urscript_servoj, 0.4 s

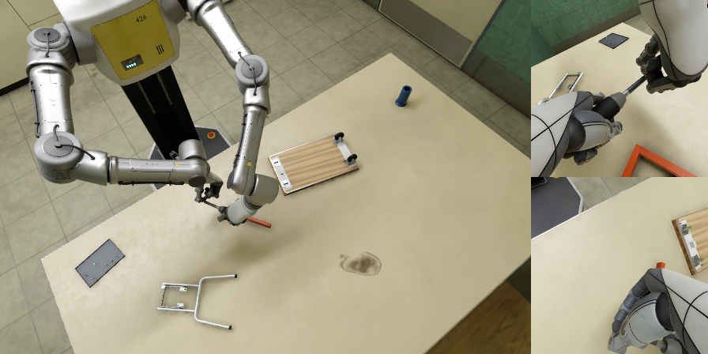R joints 83 36 -97 87 -100 61 147, 583 -89 851, 29 -57 -77, -10 78 -62, 0, tips 19 45 123, 20 57 124, 7 48 74, -11 44 66. L joints 78 17 -81 48 115 -68 -51, 689 -3 834, -21 20 -96, 5 98 19, 0, tips 25 -81 121, 25 -82 100, 6 -52 86, -12 -40 77. Torso joints 741. Base. Camera 1122 -135 1894, -41 23 -88, 57 82 -5
servoj([1.4556, 0.6278, -1.6865, 1.5219, -1.7372, 1.0602, 2.5665]) # right
rq_move(255) # right
set_thumb([0.019, 0.045, 0.123]) # right
set_index([0.020, 0.057, 0.124]) # right
set_middle([0.007, 0.048, 0.074]) # right
set_ring([-0.011, 0.044, 0.066]) # right
servoj([1.3578, 0.2946, -1.4132, 0.8351, 2.0152, -1.1789, -0.8956]) # left
rq_move(255) # left
set_thumb([0.025, -0.081, 0.121]) # left
set_index([0.025, -0.082, 0.100]) # left
set_middle([0.006, -0.052, 0.086]) # left
set_ring([-0.012, -0.040, 0.077]) # left
set_torso([0.741])
set_base([0.000, 0.000, 0.0000])

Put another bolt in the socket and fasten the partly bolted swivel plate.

servoj([1.4512, 0.6369, -1.6909, 1.5485, -1.7506, 1.0573, 2.5861]) # right
set_thumb([0.019, 0.049, 0.121]) # right
set_index([0.020, 0.055, 0.123]) # right
servoj([1.3579, 0.2961, -1.4112, 0.8365, 2.0160, -1.1790, -0.8983]) # left
set_thumb([0.029, -0.095, 0.110]) # left
set_index([0.025, -0.077, 0.098]) # left
set_middle([0.006, -0.051, 0.082]) # left
set_ring([-0.012, -0.041, 0.072]) # left
